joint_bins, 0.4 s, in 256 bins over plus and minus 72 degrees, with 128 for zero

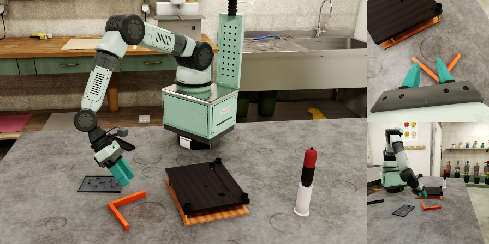R joints 5 62 7 86 38 51 25, 510 96 91, -17 58 -80, 84 51 19, 42. Camera 1141 840 712, -71 -58 -40, -63 78 0

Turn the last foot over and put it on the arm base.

139 117 124 149 135 99 114 114
